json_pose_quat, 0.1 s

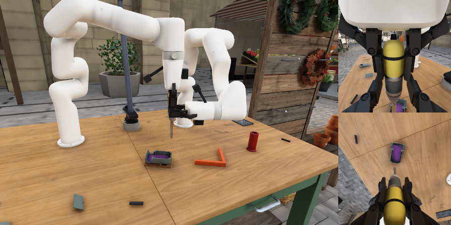R 430 66 289, 1 1 -100, -94 34 0, 31. L 432 75 243, -34 -94 0, -94 34 0, 51. Camera 1054 -230 480, -86 39 -33, 41 91 3
{"right": {"position": [0.430, 0.066, 0.289], "rotation": [0.007, -0.573, 0.819, 0.003], "gripper": 0.031}, "left": {"position": [0.432, 0.075, 0.243], "rotation": [0.578, 0.406, -0.580, 0.405], "gripper": 0.051}}

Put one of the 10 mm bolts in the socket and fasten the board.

{"right": {"position": [0.430, 0.067, 0.291], "rotation": [0.008, -0.574, 0.819, 0.004], "gripper": 0.000}, "left": {"position": [0.432, 0.076, 0.243], "rotation": [0.577, 0.407, -0.581, 0.405], "gripper": 0.054}}
